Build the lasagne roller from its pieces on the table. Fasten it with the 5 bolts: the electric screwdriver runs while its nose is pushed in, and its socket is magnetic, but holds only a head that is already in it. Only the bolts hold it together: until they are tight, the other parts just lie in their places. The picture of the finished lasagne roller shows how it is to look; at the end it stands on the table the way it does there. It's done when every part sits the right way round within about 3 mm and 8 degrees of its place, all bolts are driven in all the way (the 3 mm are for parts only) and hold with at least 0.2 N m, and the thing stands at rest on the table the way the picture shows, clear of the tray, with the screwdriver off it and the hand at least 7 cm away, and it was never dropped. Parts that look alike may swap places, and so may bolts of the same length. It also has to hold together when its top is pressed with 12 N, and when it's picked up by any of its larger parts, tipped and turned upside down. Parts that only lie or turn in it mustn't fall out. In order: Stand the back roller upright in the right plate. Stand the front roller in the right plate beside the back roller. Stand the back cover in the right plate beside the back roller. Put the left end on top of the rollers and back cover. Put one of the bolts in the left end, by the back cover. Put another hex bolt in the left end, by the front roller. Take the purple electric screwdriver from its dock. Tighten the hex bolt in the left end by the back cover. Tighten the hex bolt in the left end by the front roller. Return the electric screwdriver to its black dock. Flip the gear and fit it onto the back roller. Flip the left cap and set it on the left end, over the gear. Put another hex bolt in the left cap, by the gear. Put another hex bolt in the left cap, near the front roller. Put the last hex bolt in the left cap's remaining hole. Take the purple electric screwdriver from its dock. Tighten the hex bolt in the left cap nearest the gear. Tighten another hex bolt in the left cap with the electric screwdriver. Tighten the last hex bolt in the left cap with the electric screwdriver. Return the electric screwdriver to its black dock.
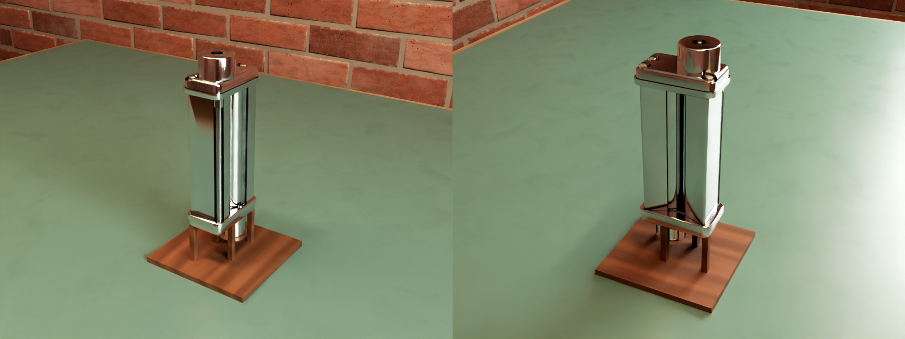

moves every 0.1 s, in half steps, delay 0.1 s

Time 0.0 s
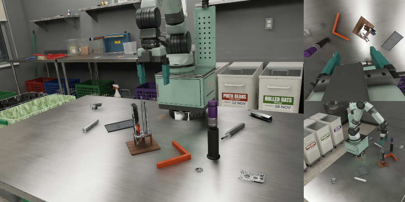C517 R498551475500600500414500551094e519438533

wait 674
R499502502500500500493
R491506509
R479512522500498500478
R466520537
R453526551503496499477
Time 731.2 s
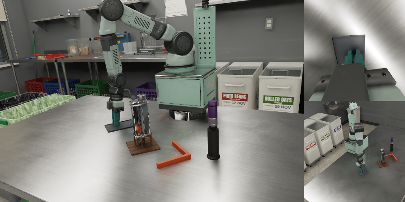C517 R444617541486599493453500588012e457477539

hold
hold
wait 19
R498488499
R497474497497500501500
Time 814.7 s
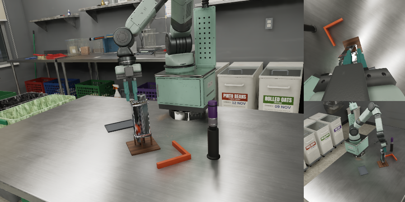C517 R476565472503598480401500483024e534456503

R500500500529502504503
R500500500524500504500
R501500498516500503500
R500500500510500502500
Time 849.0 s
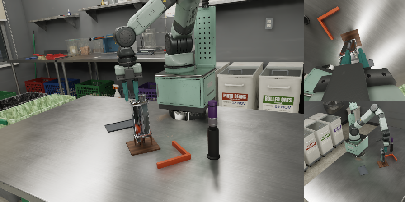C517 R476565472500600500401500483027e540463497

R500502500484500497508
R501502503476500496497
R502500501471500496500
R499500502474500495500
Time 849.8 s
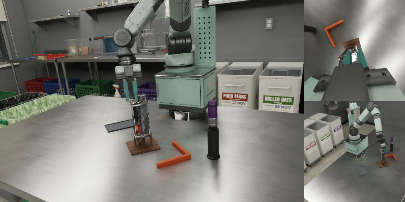C517 R476566472504596474401500483021e531454506

R500508500
R501506498500500500497
hold
R500502500500500500497
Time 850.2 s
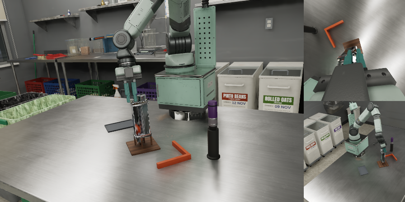C517 R476567472505596472401500483015e530454505

hold
R500502500500500500497
hold
R500502500500500500497
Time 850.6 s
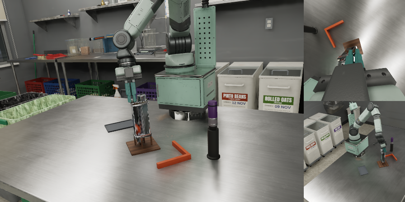C517 R476567472505596472401500483009e530454505

hold
hold
hold
R498502499504500502500
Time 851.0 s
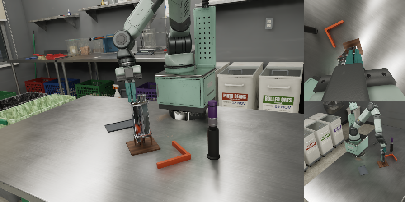C517 R476567472505596472401500483006e530454505

R498502499512500503500
R498502499518500504500
R498502499522500505500
R498502499522502505500
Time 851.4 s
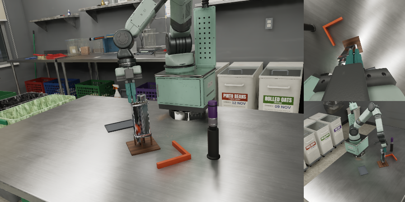C517 R476567472503598481401500483006e532456503

R499502497520502504500
R499504497518500504500
R498504499516500503500
R498504499514500504500
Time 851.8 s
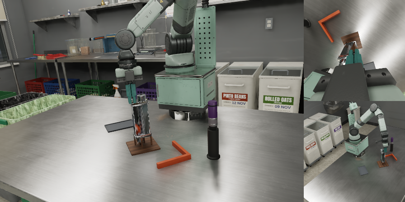C517 R476567472501600495401500484006e538462498

R498504499512500503500
R498504499510500502500
R498502499500500500500
R500502500492498499500
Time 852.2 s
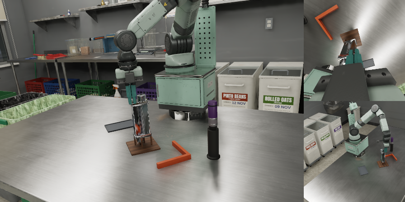C517 R476568472500600504401500484006e540466495

R500502500489498500500
R500502500491500500507
hold
R498502499
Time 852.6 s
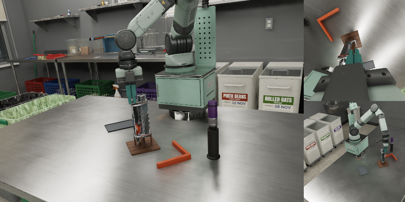C517 R476567472500600497401500484007e539463497

R500500500
hold
hold
R500500500
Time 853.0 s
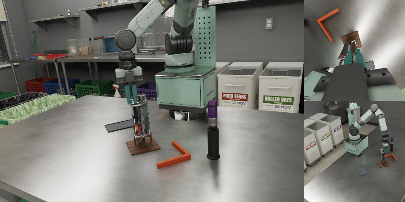C517 R476568472500600497401500484013e539463497

hold
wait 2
R500496500
R500488500500500500513
R500486500503500499500
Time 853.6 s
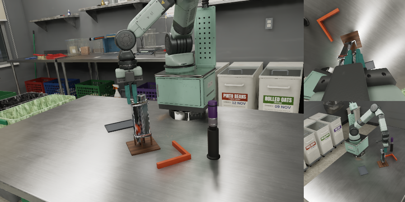C517 R476567472500600497401500484013e539463497

R500488500506500501500
R500492500
hold
hold
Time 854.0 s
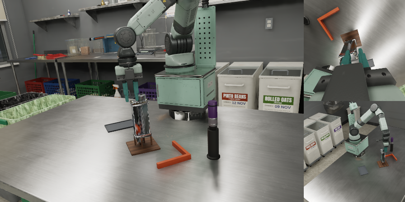C517 R476565472500600500401500484026e540463497

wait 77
R500502500500500500497
R500508500500500500508
R500514500
R500514500500500500497
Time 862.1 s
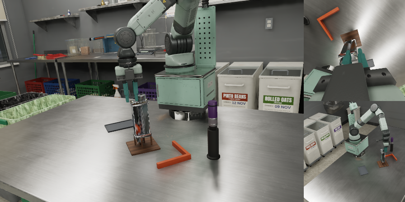C517 R476566472500600500401500484023e540463497

R500510500
hold
R500502500500500500508
hold
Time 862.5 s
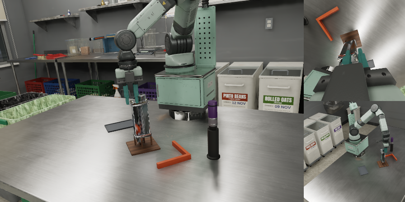C517 R476568472500600500401500484024e540464496

hold
R500500500500500500497
hold
hold
R500500500500500500497
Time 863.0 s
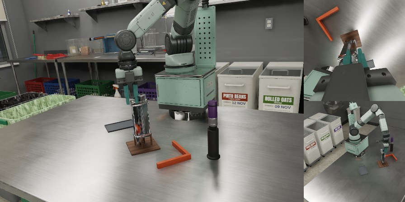C517 R476568472500600500401500484019e539464496

hold
R500500500500500500497
hold
R500500500500500500497
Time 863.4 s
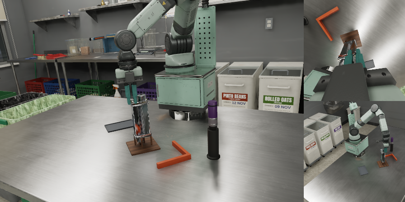C517 R476568472500600500401500484013e539464496

hold
R500500500500500500497
hold
hold
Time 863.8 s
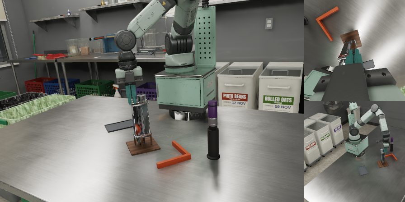C517 R476568472500600500401500484007e539464496

hold
R499498502492500499500
R499496502484500497496
R499496502477500497497
R499498502477500497500
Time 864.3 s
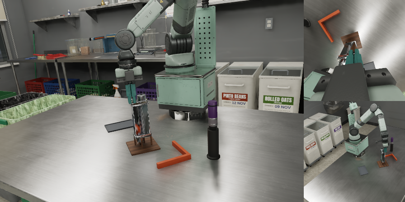C517 R476567472501600492401500484006e538462498

R499500502479500497508
R499500502484500497500
R499500502486500498500
R499500502486500498508
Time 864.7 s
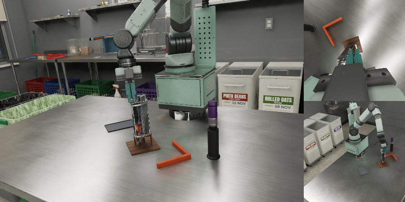C517 R476567472504597478401500484007e532456503

R499500502487500499500
R499500502490500498500
R500502500498500499500e490496507
R500502500506500501500
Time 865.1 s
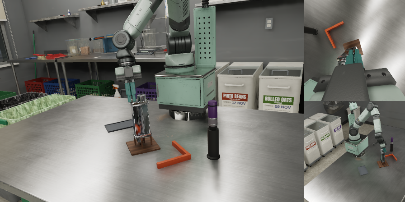C517 R475567472505595469401500484007e528453507

R500502500510500502500
R500502500508500501514
R500502500505500502507
R500502500502500501500
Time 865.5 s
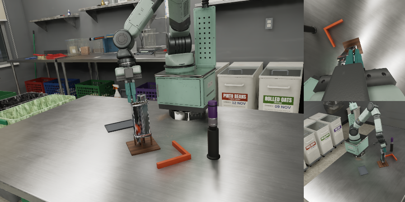C517 R475567472504597475401500484015e529454506

R503500499500500500497
hold
hold
R500500500500500500497
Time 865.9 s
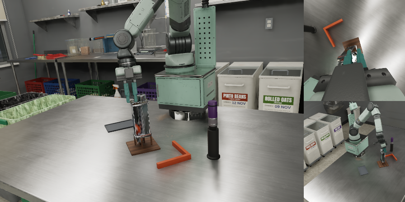C517 R476567472504597475401500484017e530454505

hold
hold
hold
hold
